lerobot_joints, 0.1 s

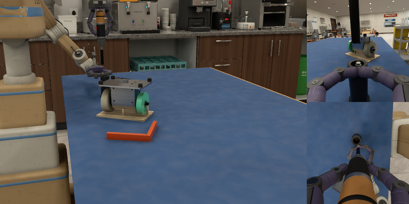R joints 120 -7 -108 89 -69 29 15, 350 -19 1038, 0 0 -100, -99 13 0, 30, tips 0 -23 146, 0 23 146. L joints 30 23 -78 68 -4 40 121, 350 -28 853, 17 -98 0, -98 -17 0, 0, tips 0 8 129, 0 -5 130. Torso joints 542. Base. Camera 157 -1473 1139, 27 92 -27, 96 -28 0
{"right_j1.pos": 119.6, "right_j2.pos": -7.4, "right_j3.pos": -107.6, "right_j4.pos": 89.1, "right_j5.pos": -68.6, "right_j6.pos": 28.6, "right_j7.pos": 15.0, "right_grip.pos": 24, "right_thumb_x.pos": 0.0, "right_thumb_y.pos": -23.1, "right_thumb_z.pos": 146.0, "right_index_x.pos": 0.0, "right_index_y.pos": 23.1, "right_index_z.pos": 146.1, "left_j1.pos": 30.2, "left_j2.pos": 23.0, "left_j3.pos": -78.0, "left_j4.pos": 68.0, "left_j5.pos": -3.9, "left_j6.pos": 39.6, "left_j7.pos": 120.7, "left_grip.pos": 0, "left_thumb_x.pos": 0.0, "left_thumb_y.pos": 7.9, "left_thumb_z.pos": 129.1, "left_index_x.pos": 0.0, "left_index_y.pos": -5.4, "left_index_z.pos": 129.9, "t1.pos": 542.4, "forward.pos": 0.0, "left.pos": 0.0, "turn_left.pos": 0.0}

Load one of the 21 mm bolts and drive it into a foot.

{"right_j1.pos": 118.1, "right_j2.pos": -7.0, "right_j3.pos": -108.1, "right_j4.pos": 90.1, "right_j5.pos": -68.0, "right_j6.pos": 26.8, "right_j7.pos": 15.5, "right_grip.pos": 12, "right_thumb_x.pos": 0.0, "right_thumb_y.pos": 1.4, "right_thumb_z.pos": 135.9, "right_index_x.pos": 0.0, "right_index_y.pos": -10.8, "right_index_z.pos": 130.1, "left_j1.pos": 30.2, "left_j2.pos": 22.7, "left_j3.pos": -78.0, "left_j4.pos": 67.7, "left_j5.pos": -3.9, "left_j6.pos": 39.5, "left_j7.pos": 120.8, "left_grip.pos": 0, "left_thumb_x.pos": 0.0, "left_thumb_y.pos": 2.9, "left_thumb_z.pos": 127.1, "left_index_x.pos": 0.0, "left_index_y.pos": 3.3, "left_index_z.pos": 124.1, "t1.pos": 542.4, "forward.pos": 0.0, "left.pos": 0.0, "turn_left.pos": 0.0}
